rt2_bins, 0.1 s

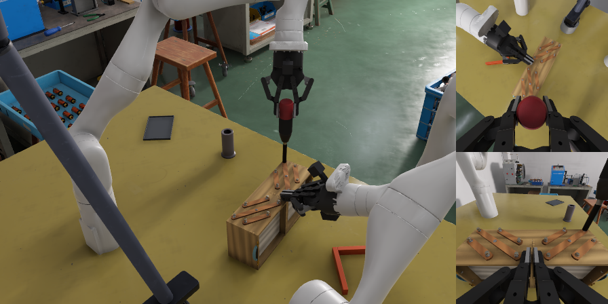R 388 -31 144, -13 92 -37, 99 14 0, 4. L 502 74 303, -40 -29 -87, -59 81 0, 35. Camera -348 -544 945, 57 56 -60, 68 -73 -4

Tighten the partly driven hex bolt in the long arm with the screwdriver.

0 128 128 128 128 128 128 234 128 128 130 128 128 128 194
